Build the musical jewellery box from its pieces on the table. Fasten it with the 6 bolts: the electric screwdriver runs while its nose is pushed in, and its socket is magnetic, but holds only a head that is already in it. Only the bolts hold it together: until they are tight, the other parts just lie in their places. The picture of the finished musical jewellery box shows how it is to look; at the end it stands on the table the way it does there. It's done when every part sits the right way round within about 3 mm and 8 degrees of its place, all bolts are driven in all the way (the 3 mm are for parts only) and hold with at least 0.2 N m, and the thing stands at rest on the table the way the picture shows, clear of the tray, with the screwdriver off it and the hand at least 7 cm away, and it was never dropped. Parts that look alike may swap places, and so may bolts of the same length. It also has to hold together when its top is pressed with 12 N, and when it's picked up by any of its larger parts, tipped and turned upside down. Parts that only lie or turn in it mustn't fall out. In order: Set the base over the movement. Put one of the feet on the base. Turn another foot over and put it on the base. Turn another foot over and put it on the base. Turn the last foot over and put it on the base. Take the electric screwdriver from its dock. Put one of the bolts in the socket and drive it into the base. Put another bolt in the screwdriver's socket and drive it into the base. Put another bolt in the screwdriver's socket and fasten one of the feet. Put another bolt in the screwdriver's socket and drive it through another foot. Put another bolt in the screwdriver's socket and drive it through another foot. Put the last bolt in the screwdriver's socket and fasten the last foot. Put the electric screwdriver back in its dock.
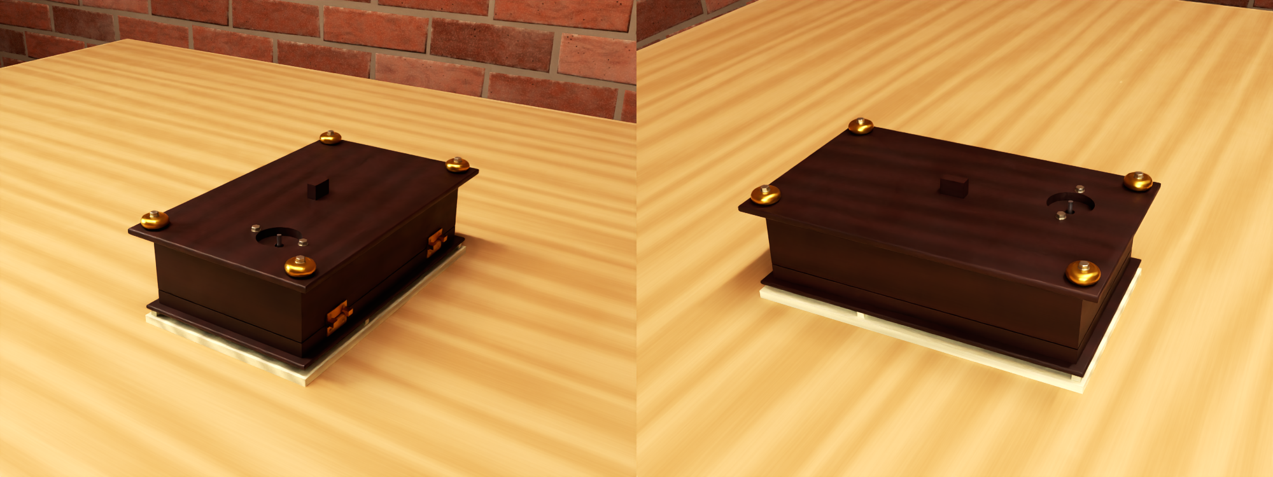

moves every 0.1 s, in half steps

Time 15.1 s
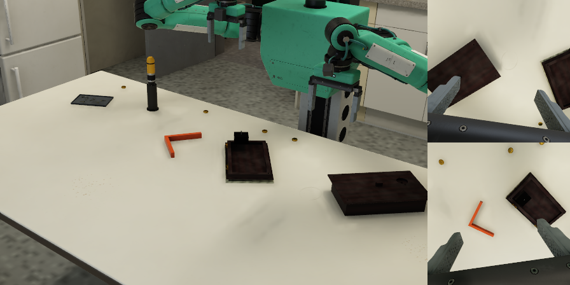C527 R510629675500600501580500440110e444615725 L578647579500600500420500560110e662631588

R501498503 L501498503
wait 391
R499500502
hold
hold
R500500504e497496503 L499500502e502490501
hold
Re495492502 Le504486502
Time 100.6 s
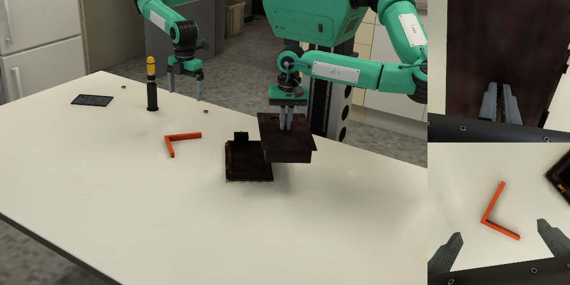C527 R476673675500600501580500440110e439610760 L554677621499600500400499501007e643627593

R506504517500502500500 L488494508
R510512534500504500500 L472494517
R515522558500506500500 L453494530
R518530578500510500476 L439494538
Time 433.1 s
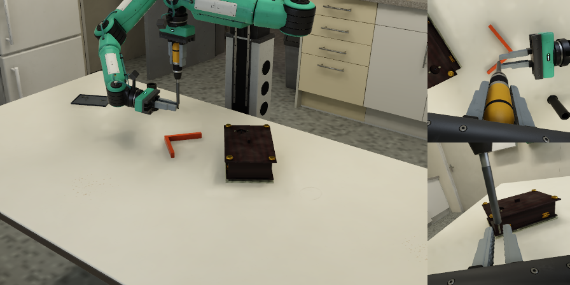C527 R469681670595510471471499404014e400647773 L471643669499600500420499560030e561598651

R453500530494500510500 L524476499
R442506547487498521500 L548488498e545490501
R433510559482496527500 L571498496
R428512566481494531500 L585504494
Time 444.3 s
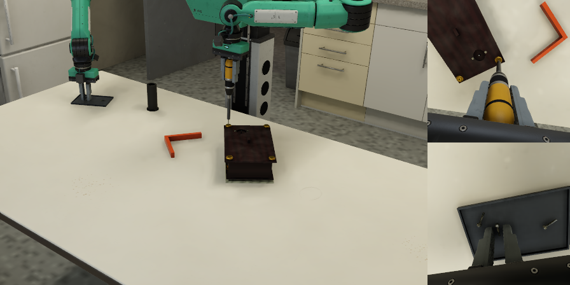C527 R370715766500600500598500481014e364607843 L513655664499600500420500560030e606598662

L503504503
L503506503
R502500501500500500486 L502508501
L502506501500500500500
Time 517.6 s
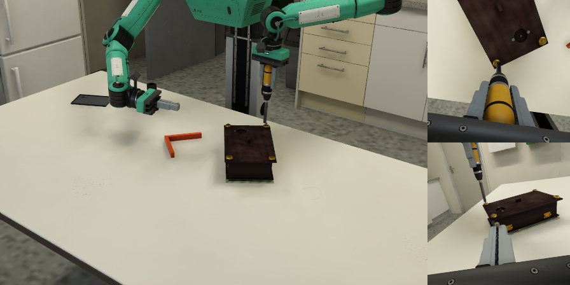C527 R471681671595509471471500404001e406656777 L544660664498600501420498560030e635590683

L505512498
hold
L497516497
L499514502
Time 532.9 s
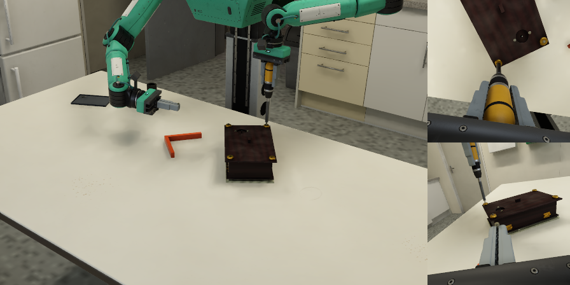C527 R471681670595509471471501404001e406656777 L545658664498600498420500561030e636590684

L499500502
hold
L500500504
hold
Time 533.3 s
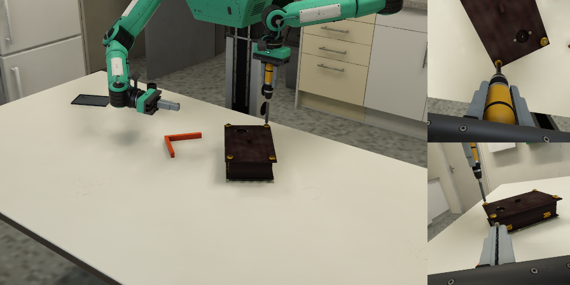C527 R471681670595509471471500404001e406656777 L545659664498600498420500561030e636590684

L498500504
hold
L501498503
hold
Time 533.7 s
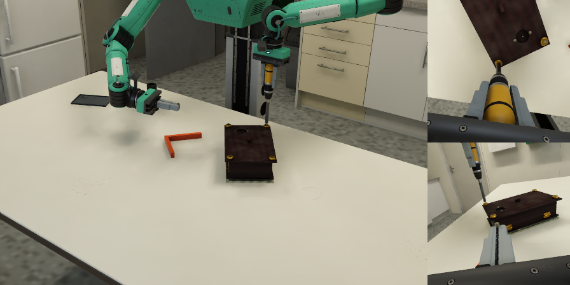C527 R471681670595509471471500404001e406656777 L545659664498600498420500561030e636590684

L500500504
hold
hold
hold
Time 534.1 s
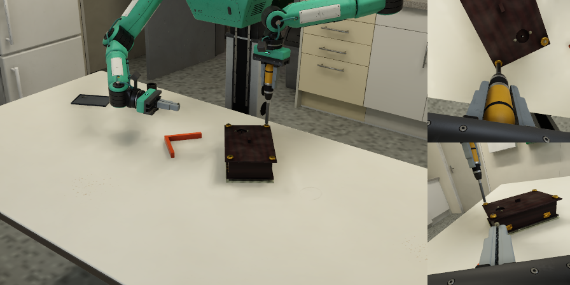C527 R471681670595509471471500404001e406656777 L545660664498600498420500561030e636590684

hold
hold
hold
hold
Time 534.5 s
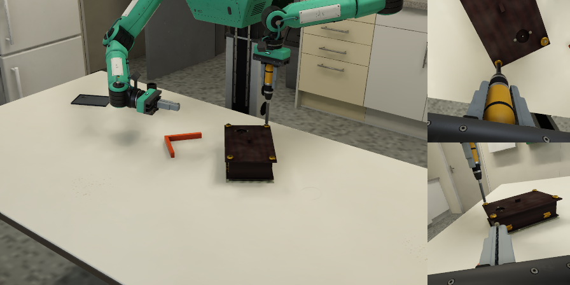C527 R471681670595509471471500404001e406656777 L545660664498600498420500561030e636590684

hold
hold
hold
hold
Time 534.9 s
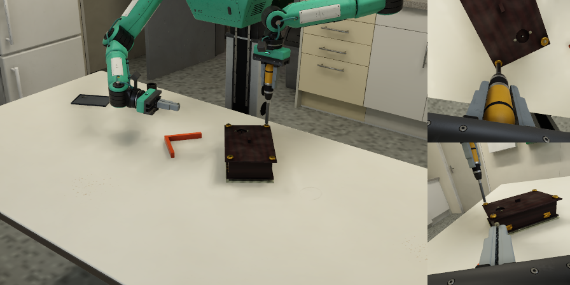C527 R471681670595509471471500404001e406656777 L545660664498600498420500561030e636590684

hold
hold
hold
hold
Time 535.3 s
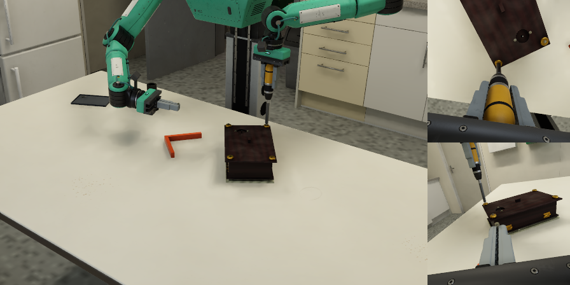C527 R471681670595509471471500404001e406656777 L545660664498600498420500561030e636590684

hold
hold
hold
hold
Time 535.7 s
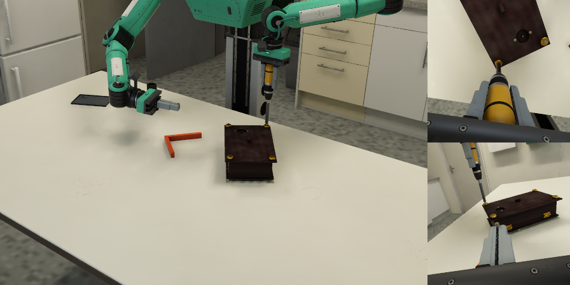C527 R471681670595509471471500404001e406656777 L545660664498600498420500561030e636590684

hold
hold
hold
hold
hold
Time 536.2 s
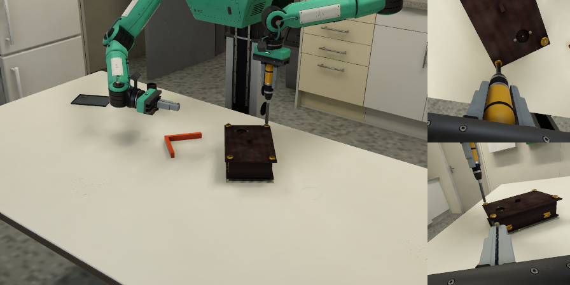C527 R471681670595509471471500404001e406656777 L545660664498600498420500561030e636590684

hold
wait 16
L499498502
L499502502
L501504503
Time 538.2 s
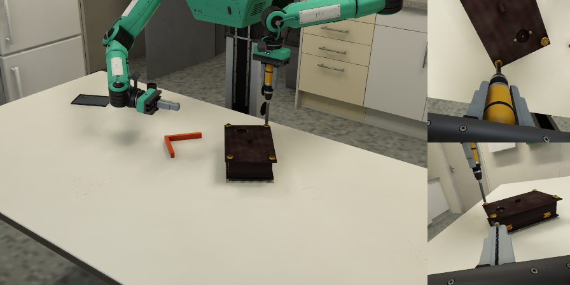C527 R471681671595509471471500404001e406656777 L545660664498600498420500561030e636590684

L501506503
L499506502
L499508502
L499508502
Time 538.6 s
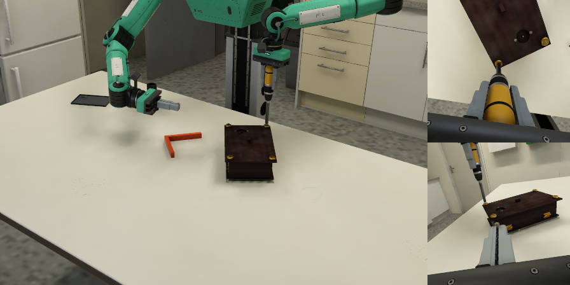C527 R471681671595509471471500404001e406656777 L545660664498600498420500560030e636590684

hold
L499506502
hold
hold
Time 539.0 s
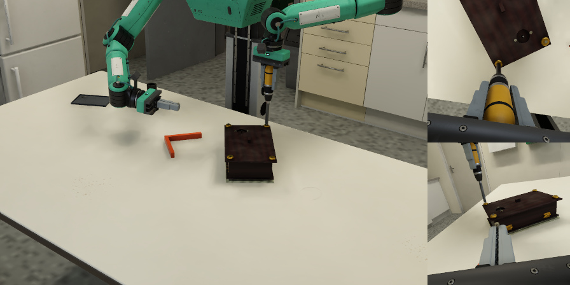C527 R471681671595509471471500404001e406656777 L545661664498600498420500560030e636590684

hold
hold
hold
hold
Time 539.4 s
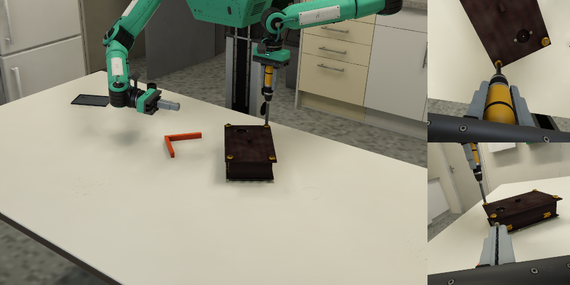C527 R471681670595509471471500404001e406656777 L545661664498600498420500560030e636590684

L500506504
hold
L499504502
L499504502
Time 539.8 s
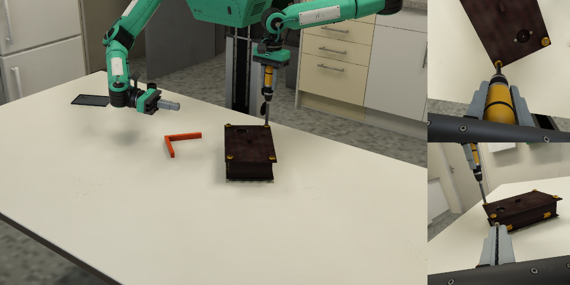C527 R471681671595509471471500404001e406656777 L545661664498600498420500560030e636590684

hold
hold
hold
hold
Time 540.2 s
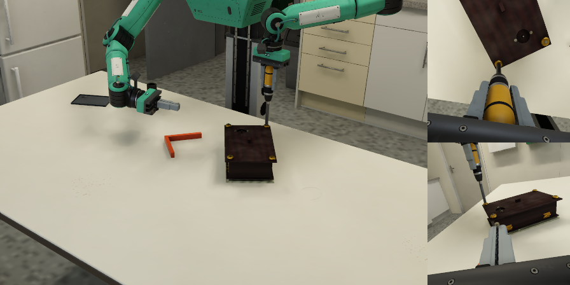C527 R471681670595509471471500404001e406656777 L545661664498600498420500560030e636590684

hold
hold
hold
hold
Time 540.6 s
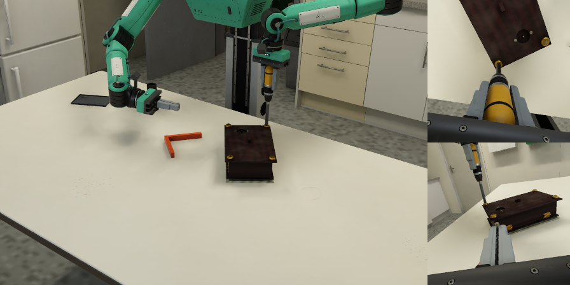C527 R471681670595509471471500404001e406656777 L545661664498600498420500560030e636590684

L499506502
hold
hold
hold
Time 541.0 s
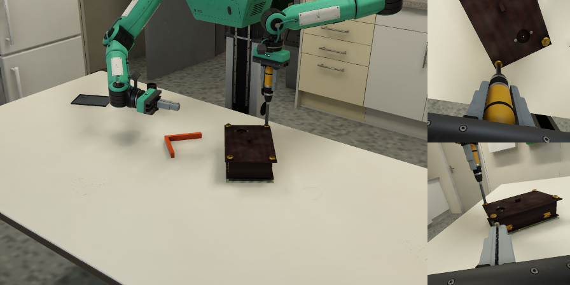C527 R471681671595509471471500404001e406656777 L545661664498600498420500560030e636590684

L500506504
hold
hold
hold
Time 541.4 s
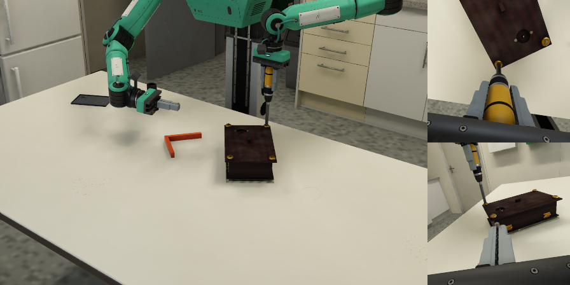C527 R471681671595509471471500404001e406656777 L545662664498600498420500561030e636590684

hold
hold
hold
L501506503
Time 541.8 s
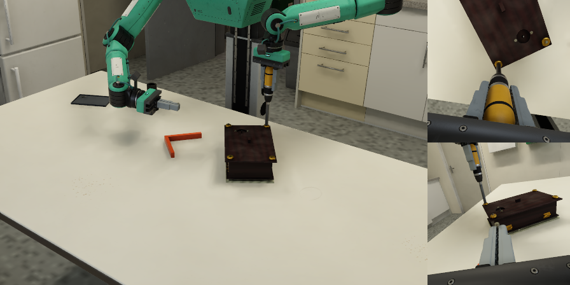C527 R471681670595509471471500404001e406656777 L545662664498600498420500560030e636590684

hold
hold
hold
hold
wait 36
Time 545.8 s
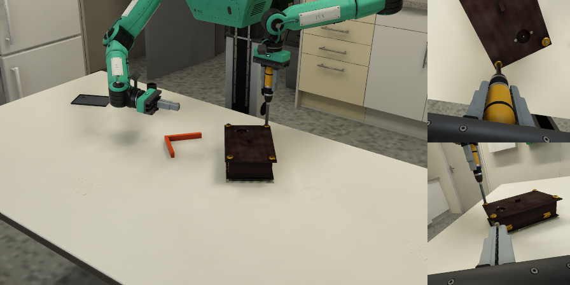C527 R471681671595509471471500404001e406656777 L545662664498600498420499561030e636590684

hold
hold
hold
hold
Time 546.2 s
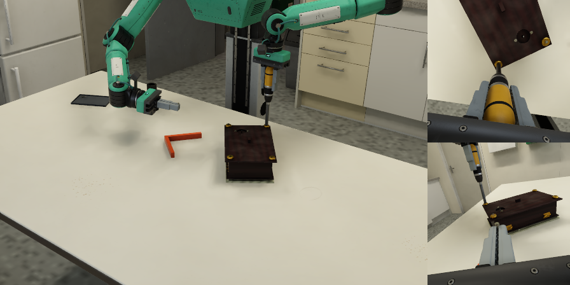C527 R471681671595509471471500404001e406656777 L545662664498600498420499561030e636590684

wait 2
L501504503
L503492503
L500476504
L490462504
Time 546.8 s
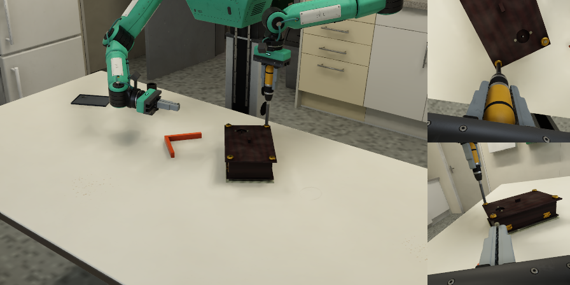C527 R471681670595509471471501404001e406656777 L545660664498600498420499561030e636590685

L475450503
L448448505
L424450506
L411458507
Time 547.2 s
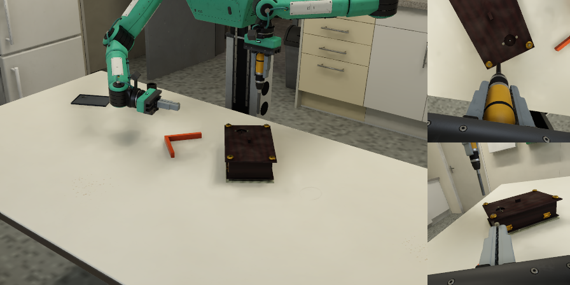C527 R471681670595509471471500404001e406656777 L535650664498600498420500560030e628592676

L408464508
L409466510
L409468510
L406470509e399502446
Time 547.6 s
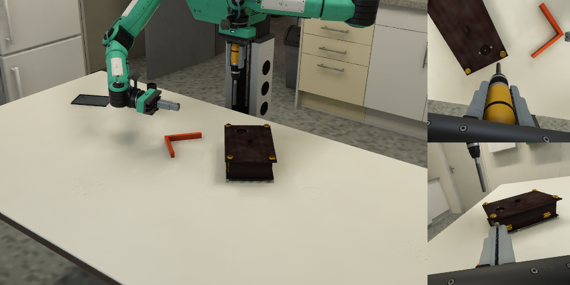C527 R471681670595509471471500404001e406656777 L515643666498600498420500560030e608595662

L403470504
L405474505
L406480507
L406482513
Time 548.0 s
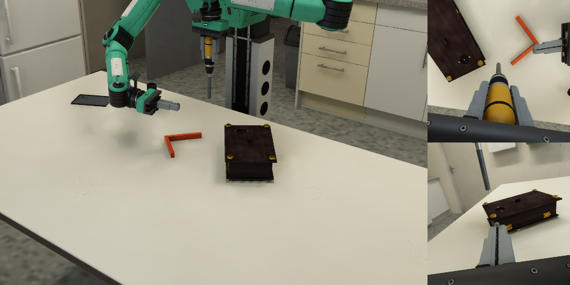C527 R471681670595509471471501404001e406656777 L497638666498600498420500560030e586595654

L404484517
L410494515e402498486
Re502496496 L417506512
L443514507
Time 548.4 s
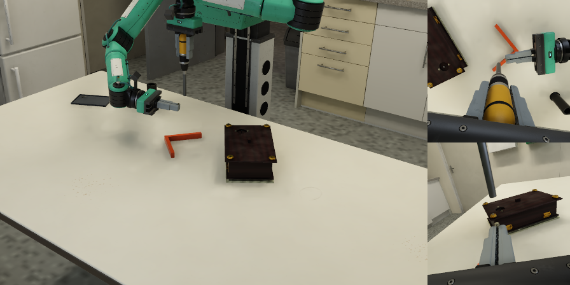C527 R471681670595509471471501404001e405656777 L474637669498600498420500560030e565594650

L472522504
L493518501
L499504502
hold
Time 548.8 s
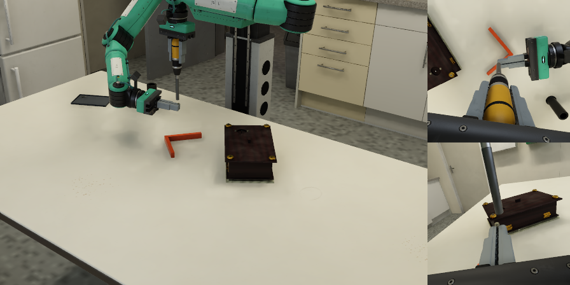C527 R471681670595509471471500404001e406656777 L470641669498600498420499560030e562596650

hold
hold
L501496503
hold
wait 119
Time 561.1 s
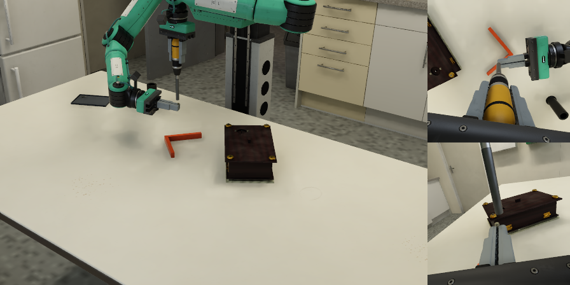C527 R471681670595509471471500404001e406656777 L470641669498600498420499560030e562596650

L501502507
L504510512
L506512511
R501496503 L503508508
